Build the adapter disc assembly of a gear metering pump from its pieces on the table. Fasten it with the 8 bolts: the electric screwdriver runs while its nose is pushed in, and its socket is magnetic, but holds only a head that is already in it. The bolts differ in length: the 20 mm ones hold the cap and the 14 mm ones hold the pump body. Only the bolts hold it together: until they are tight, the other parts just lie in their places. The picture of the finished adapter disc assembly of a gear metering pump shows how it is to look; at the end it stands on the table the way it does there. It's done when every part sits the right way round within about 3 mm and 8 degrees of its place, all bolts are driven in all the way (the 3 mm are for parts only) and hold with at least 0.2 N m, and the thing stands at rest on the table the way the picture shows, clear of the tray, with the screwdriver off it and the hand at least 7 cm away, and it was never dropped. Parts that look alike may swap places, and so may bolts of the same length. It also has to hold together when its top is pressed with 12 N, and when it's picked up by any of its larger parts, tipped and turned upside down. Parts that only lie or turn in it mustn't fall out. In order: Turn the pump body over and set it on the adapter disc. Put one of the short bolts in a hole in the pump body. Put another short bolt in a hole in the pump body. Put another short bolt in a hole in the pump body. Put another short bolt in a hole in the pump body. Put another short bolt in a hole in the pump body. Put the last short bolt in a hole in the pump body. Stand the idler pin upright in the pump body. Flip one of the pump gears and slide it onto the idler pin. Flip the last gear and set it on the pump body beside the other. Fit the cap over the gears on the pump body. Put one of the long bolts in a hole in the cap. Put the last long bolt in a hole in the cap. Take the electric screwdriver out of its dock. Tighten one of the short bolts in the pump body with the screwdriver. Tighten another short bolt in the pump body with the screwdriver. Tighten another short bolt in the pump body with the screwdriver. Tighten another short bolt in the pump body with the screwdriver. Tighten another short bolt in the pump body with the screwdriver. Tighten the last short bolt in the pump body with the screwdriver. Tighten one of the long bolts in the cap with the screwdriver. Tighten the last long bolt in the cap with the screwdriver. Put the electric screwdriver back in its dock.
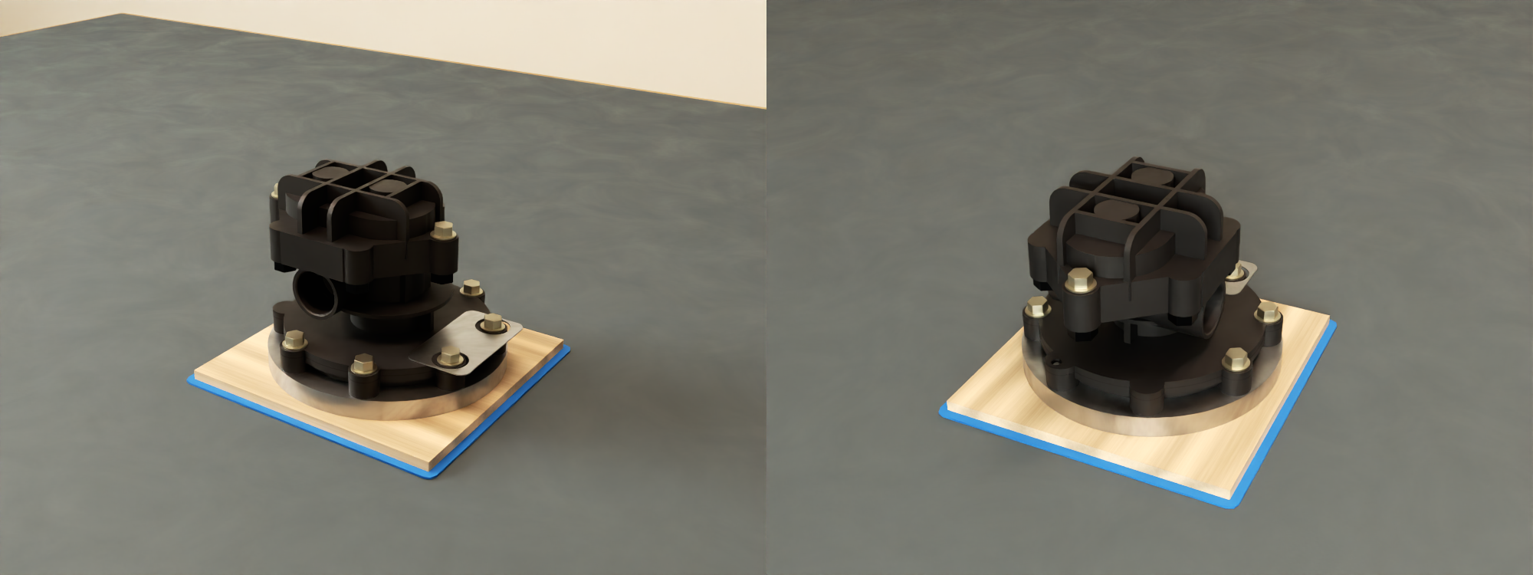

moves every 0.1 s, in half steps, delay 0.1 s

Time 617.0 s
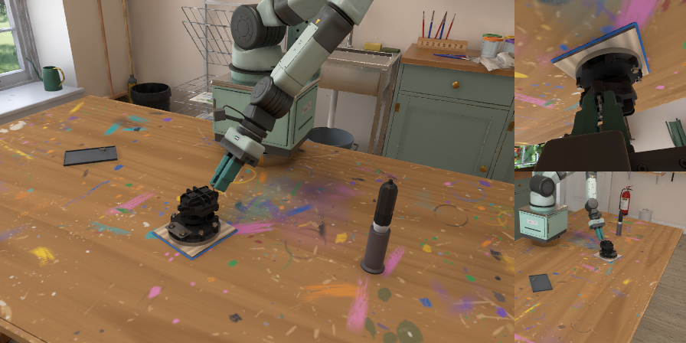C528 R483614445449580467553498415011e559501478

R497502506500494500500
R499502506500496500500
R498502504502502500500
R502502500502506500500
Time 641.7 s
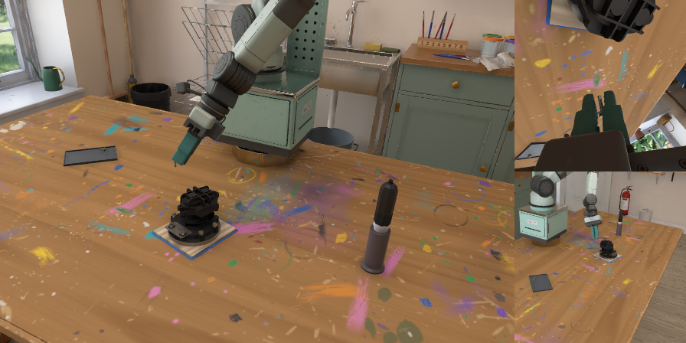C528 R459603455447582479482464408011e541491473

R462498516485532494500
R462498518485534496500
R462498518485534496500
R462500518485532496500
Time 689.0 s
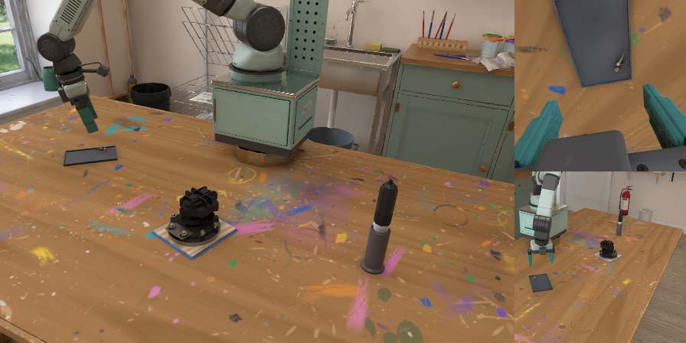C528 R387611524522597508465500594094e430494514

R502504500503482506460
R504506502503476508460
R504508502503472512460
R504508502505470511460
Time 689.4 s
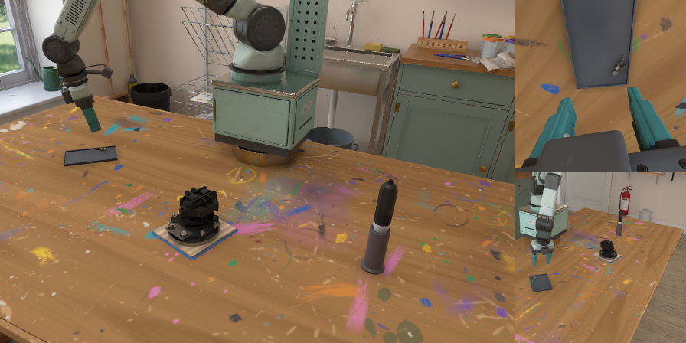C528 R388612524515598512451497587054e432493512

R506508499507466511500
R506508501507466509500
R504508502509466509500
R504508502509466509500
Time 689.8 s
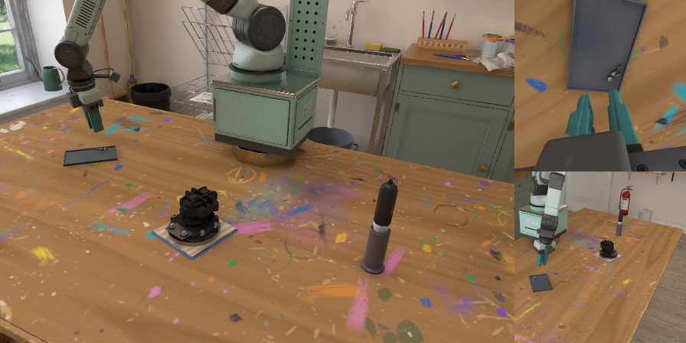C528 R389613524503598520432488572021e435490509

R506506501509468509500
R506506503511468507500
R506508501513468507500
R506508501515468506500
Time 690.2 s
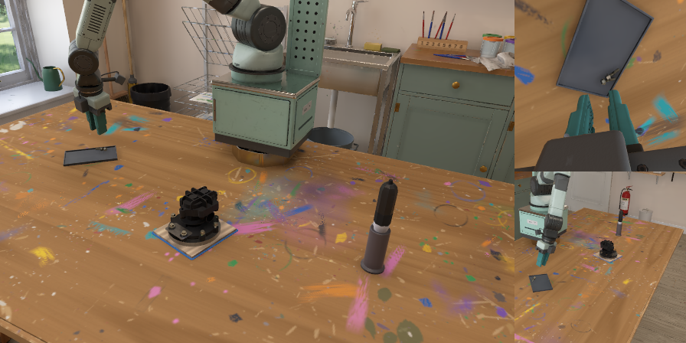C528 R390615525492596527417478551021e438490504

R506508501515468506500
R506508501515466506500
R506506503517468506500
R506506503519470504500
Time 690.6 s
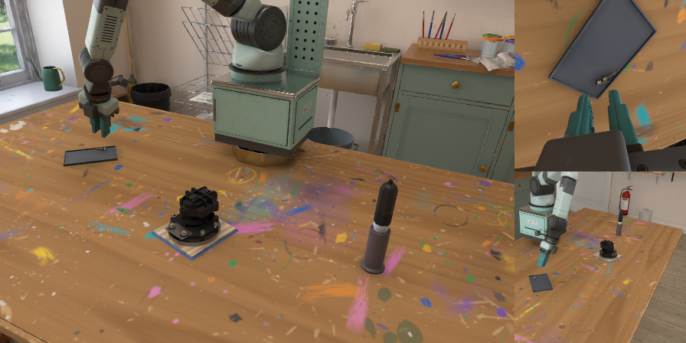C528 R392617525479592533408470526021e443492494

R506506501519470504500
R506506501519470504500
R506506501520470502500
R506506501520472502500
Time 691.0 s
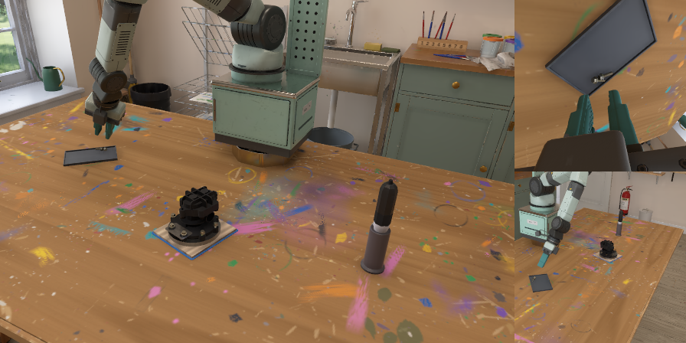C528 R393618525468586540406465500021e449498482

R506506501520472502500
R506508501522472502500
R506506501524472501500
R506504501524474501500
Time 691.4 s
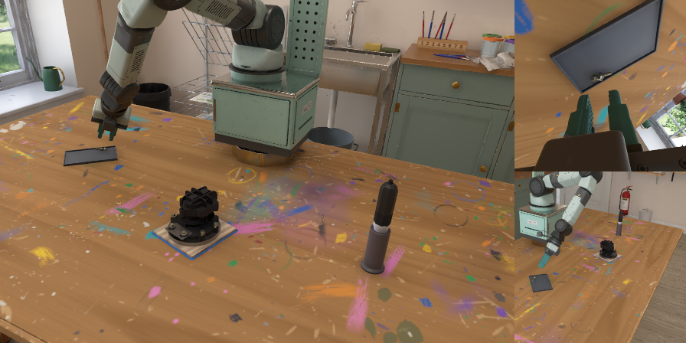C528 R394620526459580545409466477021e458508469

R506506499526474501500
R508506501526476501500
R508504501526476499500
R508504501528476499500
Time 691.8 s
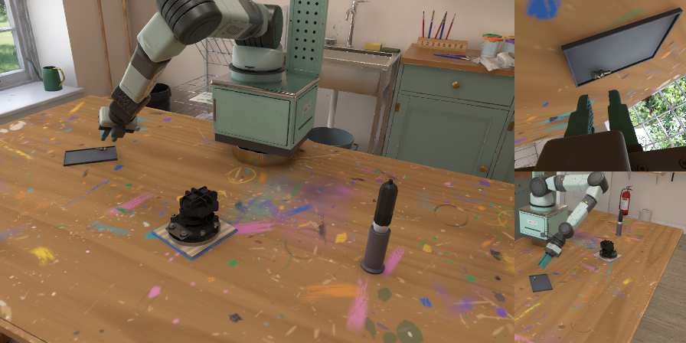C528 R396621526448569551417473451021e470523458

R506504501528478499500
R506506499528480499500
R506506499528480497500
R506510499526482497500
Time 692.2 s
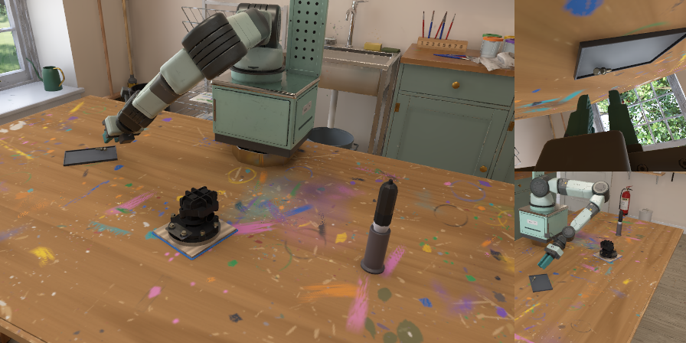C528 R397622526440558555426487434021e483539452

R504512502522486500500
R504514502516490500500
R502514502510494499500
R502512500506496499500
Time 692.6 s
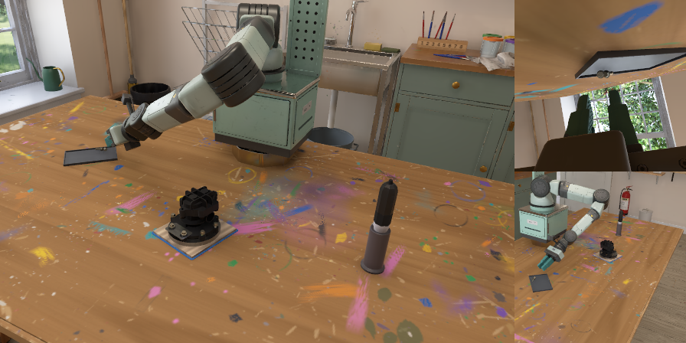C528 R398624526435550557433498426021e492552451

R502508500
hold
hold
hold
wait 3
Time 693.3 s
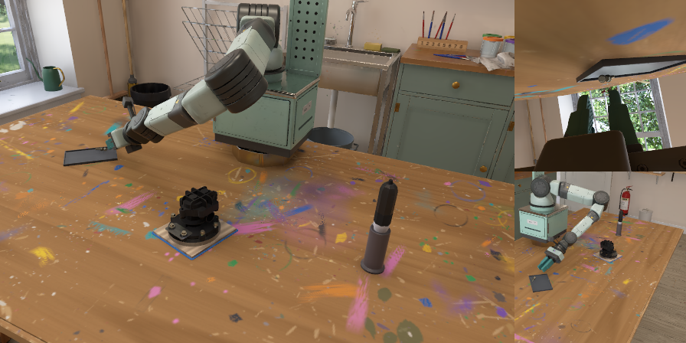C528 R398626526435549557434500425021e493555451

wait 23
R498500500
R494502505498500500500
R485502512494500503494
R474502521491502507500
R469506526491502509500
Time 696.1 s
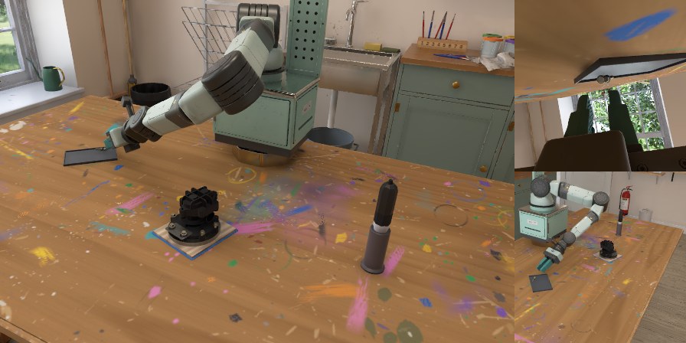C528 R396626528434550556434496425019e492556451

R469510528491500509500
R472514523491500507500
R481516514492500505500
R491516507
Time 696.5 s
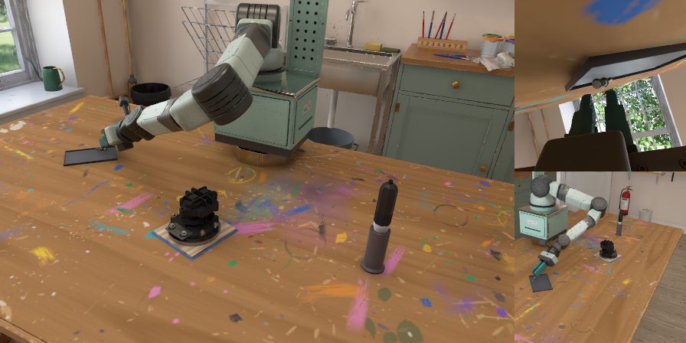C528 R390629533431550553434487426015e486563454

R496514504
R496510502
R496506502
hold
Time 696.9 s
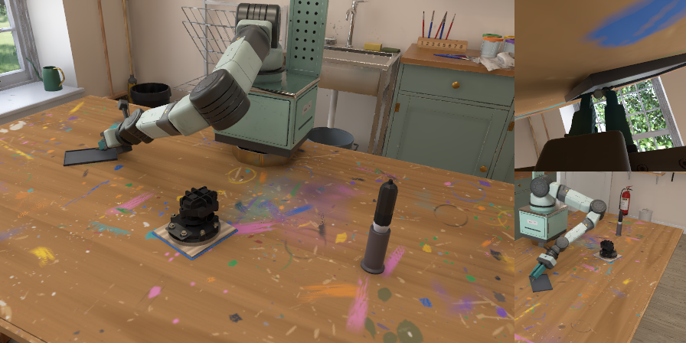C528 R388631534431550553434486426015e485566455

R498502502
R498500500
hold
hold
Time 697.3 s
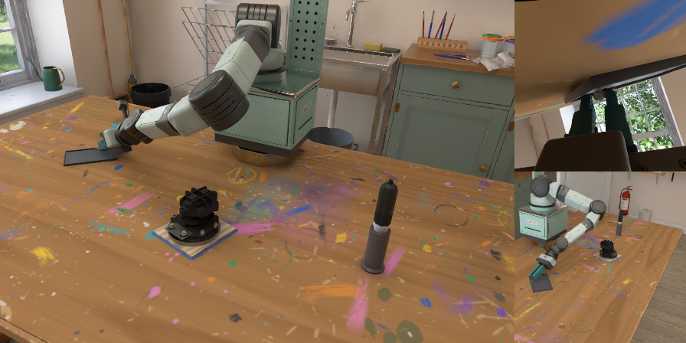C528 R388632534431550553434486426015e484567455

R500500500500502500485
hold
hold
hold
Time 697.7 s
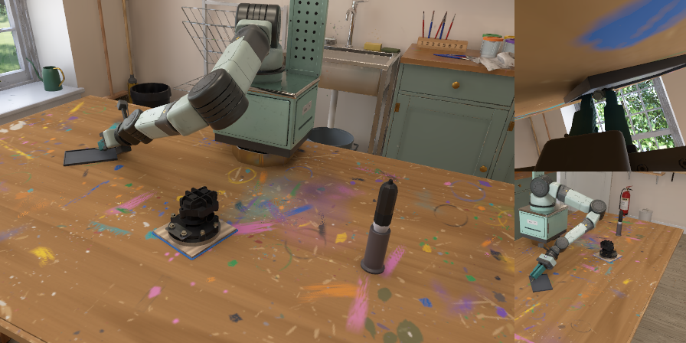C528 R388631534432550553433486427011e484566455

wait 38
R500498500
R500494500
R506488495498500500500
R511482489494502501500
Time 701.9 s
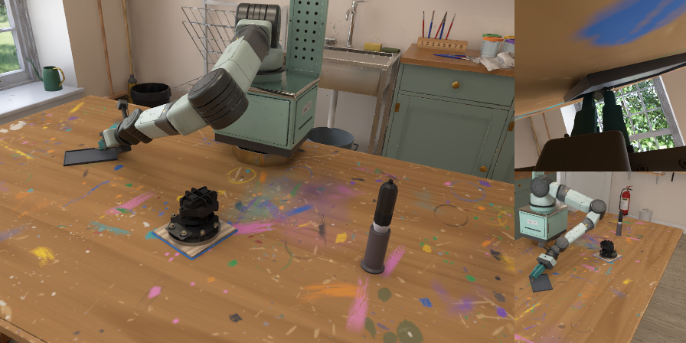C528 R388631534432550553433486427011e484566455

R522478481488504501500
R533478470482506500500
R542480461478510500500
R553480454472514499500
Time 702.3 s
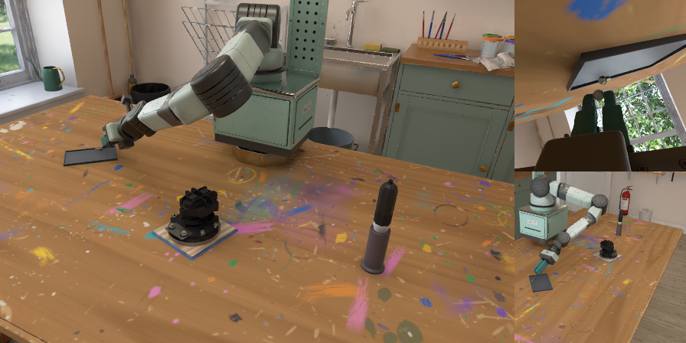C528 R393627530433554550432480430011e486556452

R561484447470514499500
R563486447470516499500
R566488444468518498500
R564488443468518498500
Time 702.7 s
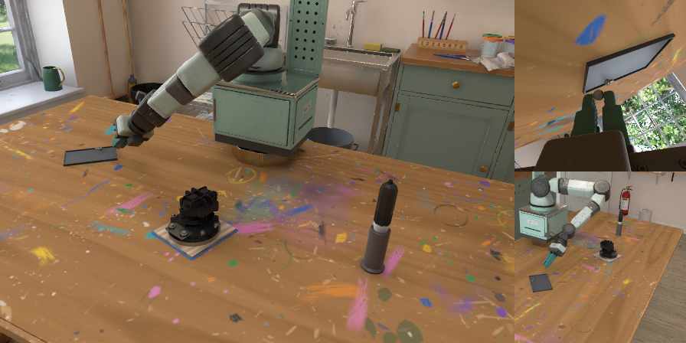C528 R406623519438565544425466444011e492536450

R562488443470518497500
R560488445469518495500
R562486445469520495500
R564484441471520495500
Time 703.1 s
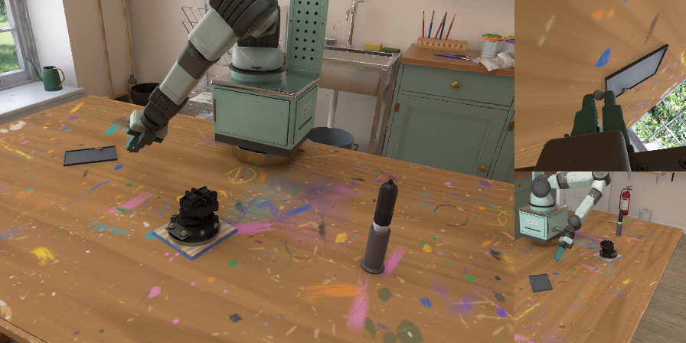C528 R420620507445576535418456464011e497516453

R562486443473520493500
R564486443471522493500
R564486443471522493500
R562488443473522493500
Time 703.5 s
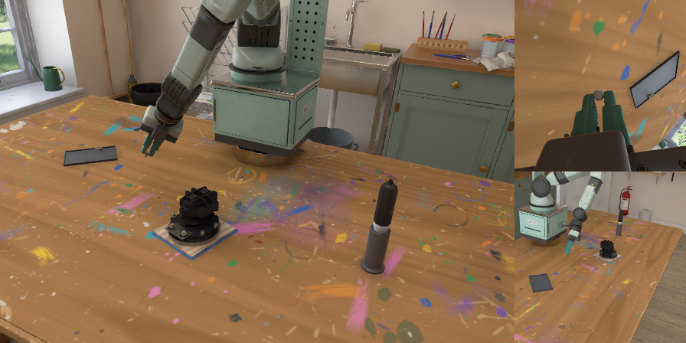C528 R432617496452583527412454485011e501498460

R562488443475522491500
R564486443475524491500
R562486443475524489500
R562484445475524489500
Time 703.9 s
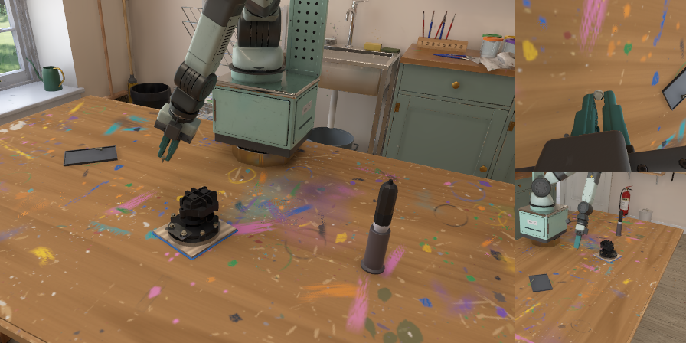C528 R448614481462591515409460513011e505486467

R564484443477524488500
R564484441477524488500
R566482438476524486500
R566482442478524486500
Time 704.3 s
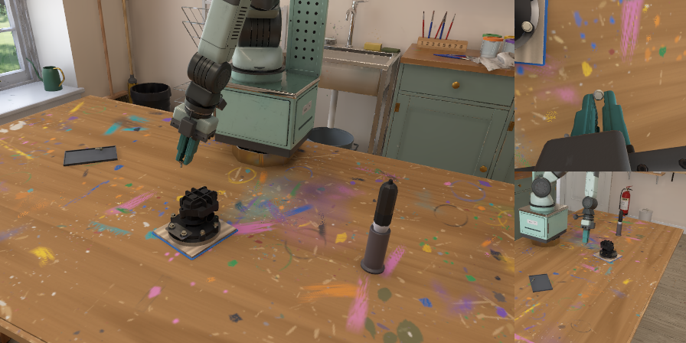C528 R463610469471596504411472536011e506477475

R564484441478526486500
R558486441480524486500
R550492444482522486500
R541500451485518488500
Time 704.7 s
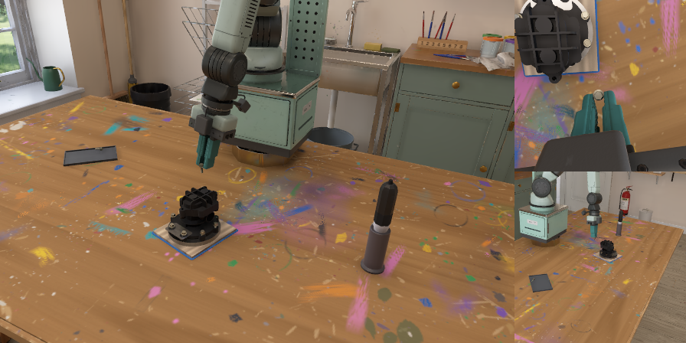C528 R476606456481598493418488555011e508472480

R528508461489514489500
R515514472493508493500
R506518481496504496500
R501518492498502498500
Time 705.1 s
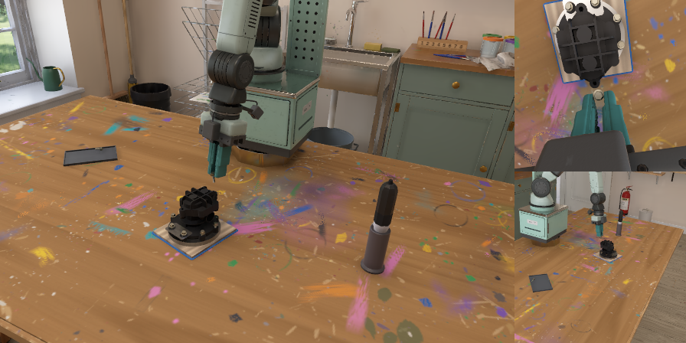C528 R483608447487598486424499565011e505473479

R500514496
R498508498
hold
hold
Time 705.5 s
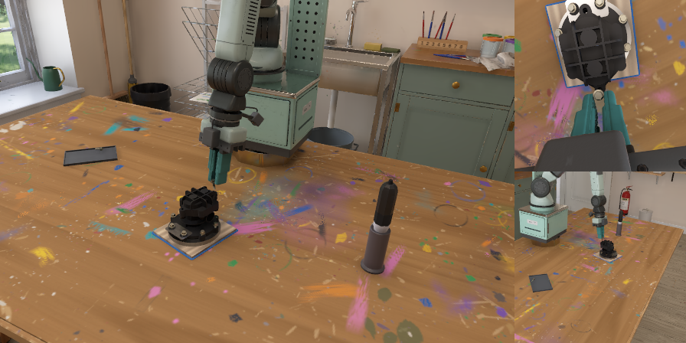C528 R483611446488598486424500565011e502476476

R500500500
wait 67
R500502500498500502500
R500502500494500505500
R500504502493500507500
R500504502491500509500
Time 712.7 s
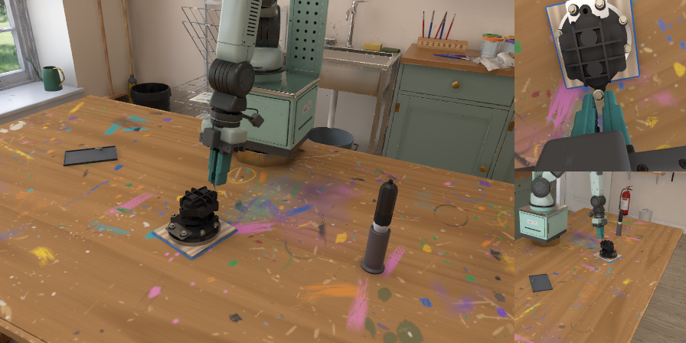C528 R483611446486598484424500565011e502476476

R502504500491500509500e498502498
R502502500491500507500
R500504502491500507500
R500506502491500507500
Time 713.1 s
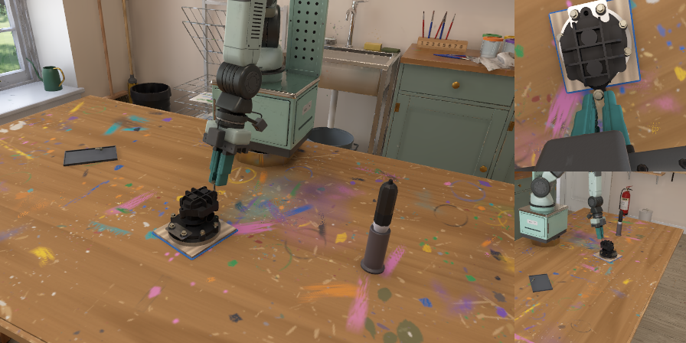C528 R483612446481595477424500565011e502476476

R500506502495500507500
R500504502
R500504500
hold
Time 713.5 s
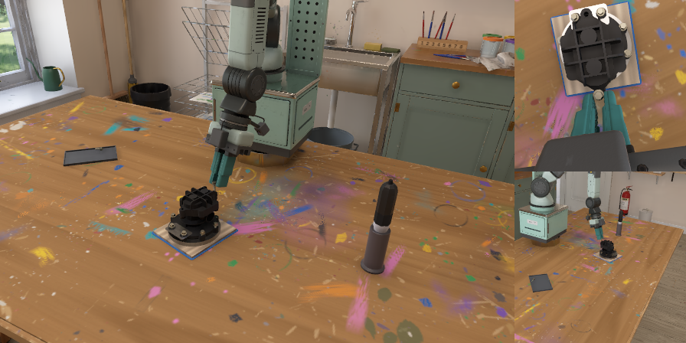C528 R483613446476593473424500565011e502478474

R500500498
R502500498
R502500500
R502500504
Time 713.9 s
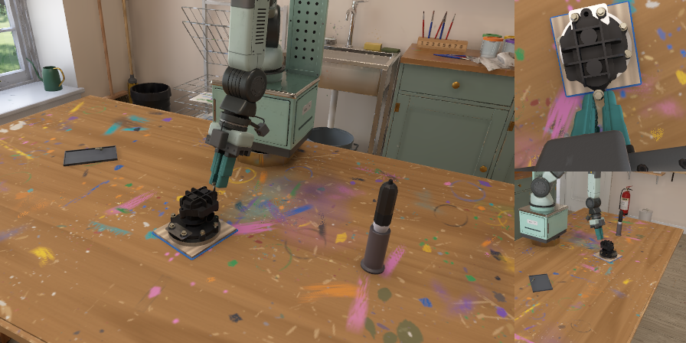C528 R483613446476593473424500565011e502478474

R500500504
R498500502
R496500500
R496500498
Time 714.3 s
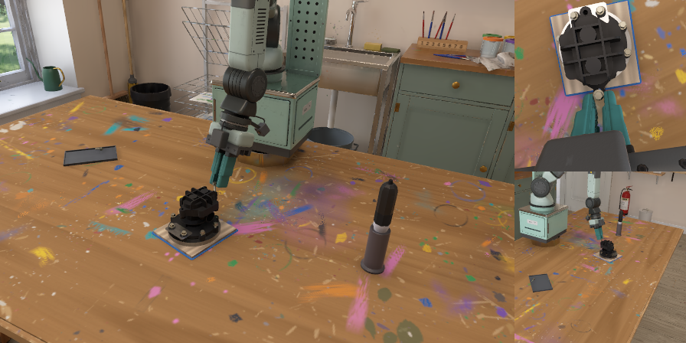C528 R484613447476593473424500565011e502478474

hold
R500500498
R502500498
R502500500
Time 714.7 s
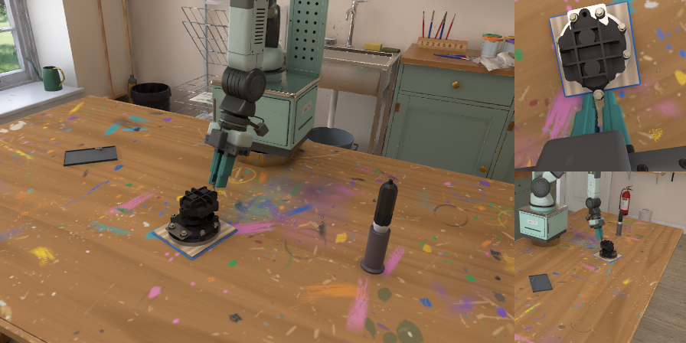C528 R483613446476594473424500565011e502478474

hold
R500502500
R500504500
R500506498
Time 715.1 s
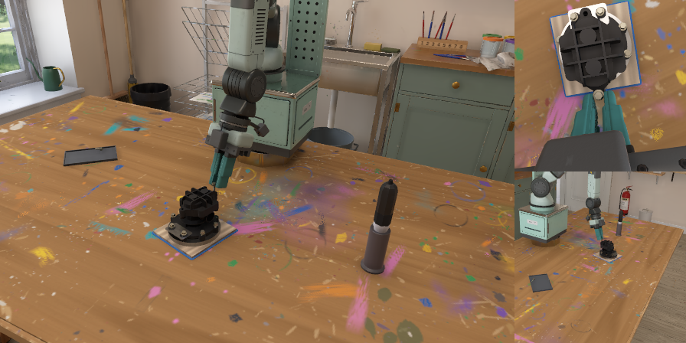C528 R483614446476594473424499565011e502478474

R500506498
R500506500
R500508500
R500508500
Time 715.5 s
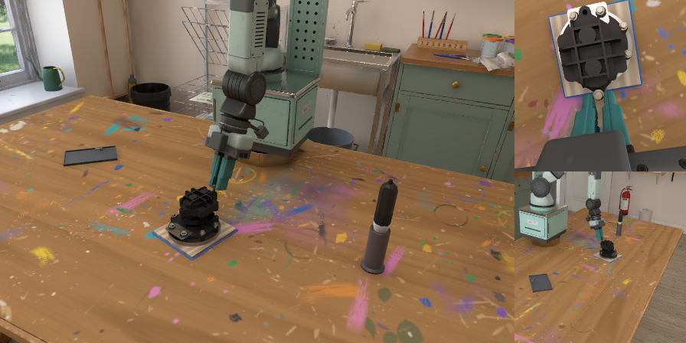C528 R483615446476593473424499565011e501479473

R502506500
hold
R500500498
hold
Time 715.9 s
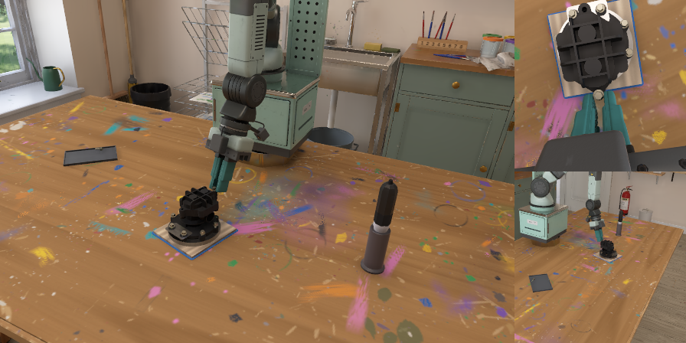C528 R483616446476594474424499565011e501480472

hold
R500500500498500500514
R500500500498500500505
hold
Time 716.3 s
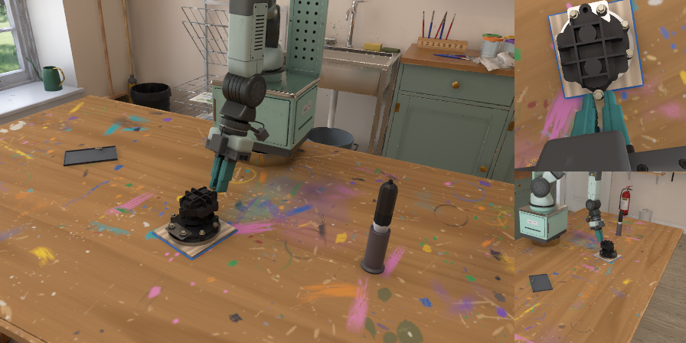C528 R483616446476593473424500565011e501480472

hold
hold
hold
hold
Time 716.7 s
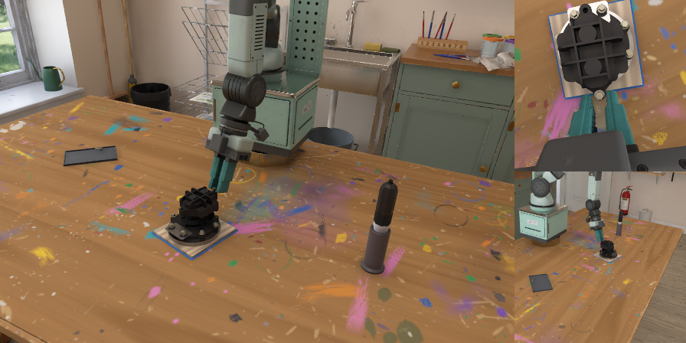C528 R483616446476593473424500565016e500481472

hold
hold
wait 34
R500498502
R502494502
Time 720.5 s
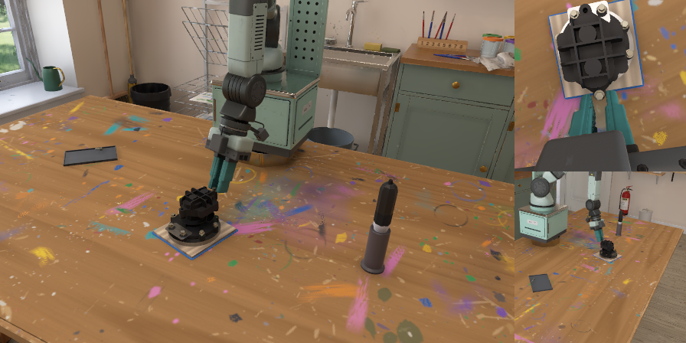C528 R483616446476593473424500565016e500481472

R502486504
R501478506502500498505
R491472511504504496500
R482468518505508493500
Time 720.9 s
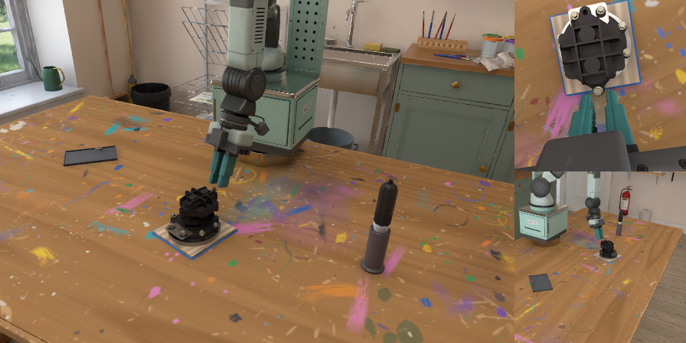C528 R483612447477594473425500566016e501478474

R465470526507512489500
R449476534509514487500
R434482541512520483500
R426490544516522480500
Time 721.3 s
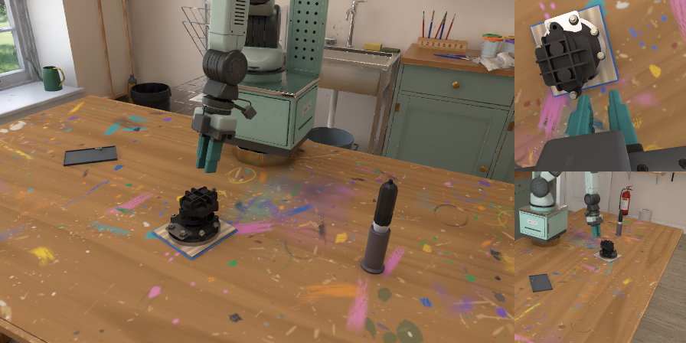C528 R474606453483597481431503573021e495471482

R423496547516524482500
R423500551515524486500
R423504553511524489500
R422510555507524491500
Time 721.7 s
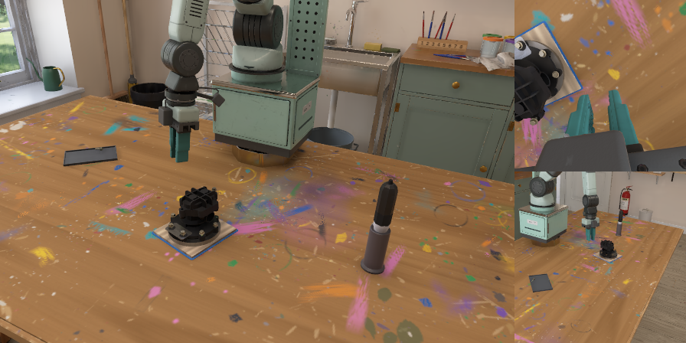C528 R457606464493600494446502584021e483470486

R420516559506526495500
R422522559504526498500
R426524560502524500500
R430524562500524500500
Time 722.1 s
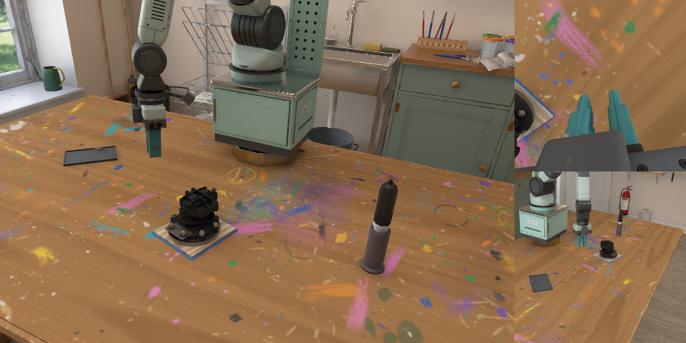C528 R440610477497600498464501593021e469474490

R433522564500524500500
R431522566500524500500
R431520568500524502500
R433522572500524502500
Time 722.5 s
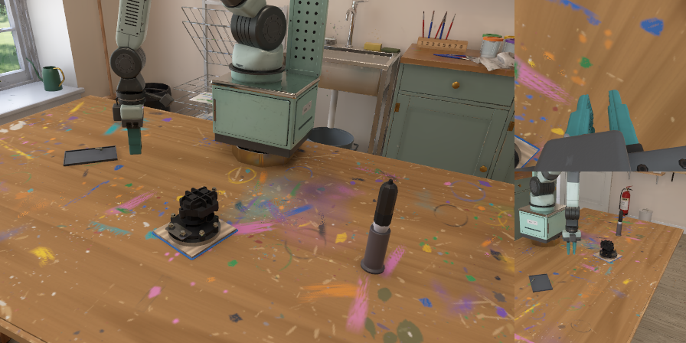C528 R425615491497600499481501598021e454478497

R434524574500524502500
R436524573500524502500
R434522578502524504500
R434518578503524508500
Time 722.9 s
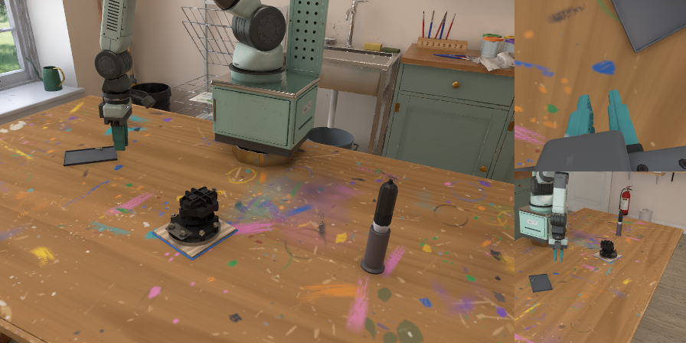C528 R410620507495600500500500600021e441483507

R434514576504522514500
R430512574504522518500
R435512566502520518500
R442516557502518518500
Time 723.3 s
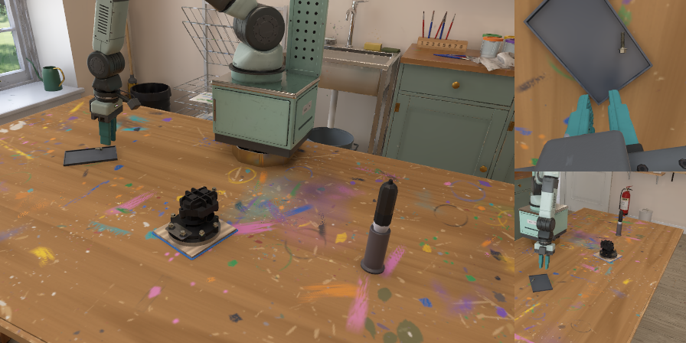C528 R395623524486599504517499599021e434488516

R456516541502514514500
R467514532501510510500
R484512518501504506500
R493508507500502504500
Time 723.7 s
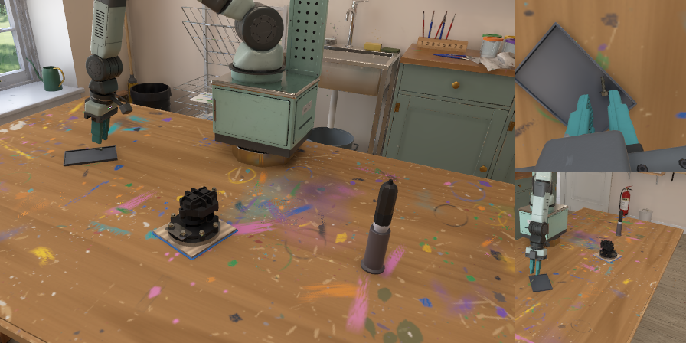C528 R387626532478597506526500597021e429492524

R498506500
hold
hold
hold
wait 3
